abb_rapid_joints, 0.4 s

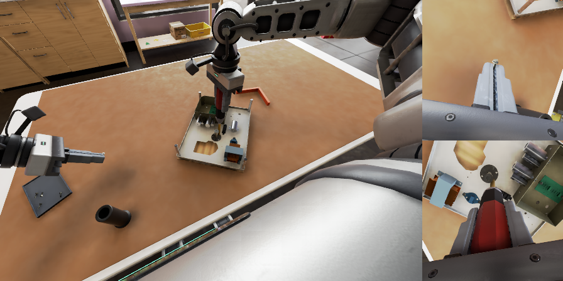R joints 104 51 -106 108 -83 82 -40, 425 -216 938, 0 1 -100, 100 9 0, 31. L joints 64 64 -75 105 -67 59 -37, 417 168 893, 1 -68 -74, -91 -31 27, 2. Torso joints 386. Base. Head -25 54. Camera 105 -31 1249, 53 -25 -81, -42 -91 0
T_ROB_R: MoveAbsJ [104.0,51.4,-106.4,108.4,-83.0,81.6,-39.6], vmax, fine, tool0;
T_ROB_R: g_MoveTo 30.9;
T_ROB_L: MoveAbsJ [64.1,63.8,-75.4,105.4,-67.0,58.7,-36.6], vmax, fine, tool0;
T_ROB_L: g_MoveTo 1.8;
Set_torso [385.7];
Set_base [0.0,0.0,0.0];
Set_head [-25.1,54.1];

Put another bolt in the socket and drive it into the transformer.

T_ROB_R: MoveAbsJ [103.1,51.2,-106.9,108.4,-83.7,80.6,-39.4], vmax, fine, tool0;
T_ROB_R: g_MoveTo 0.3;
T_ROB_L: MoveAbsJ [60.9,64.1,-73.2,109.9,-67.7,52.5,-54.9], vmax, fine, tool0;
T_ROB_L: g_MoveTo 0.2;
Set_base [0.1,0.0,0.0];
Set_head [-24.9,54.1];
